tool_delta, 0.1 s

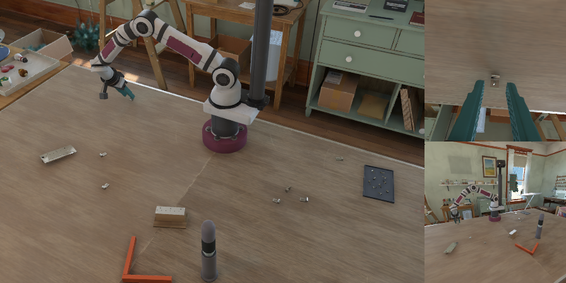R -363 921 1331, 23 86 46, -90 0 45, 29. Camera 1718, -1 67 75, 100 1 0

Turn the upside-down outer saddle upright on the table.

R506499514500500500500
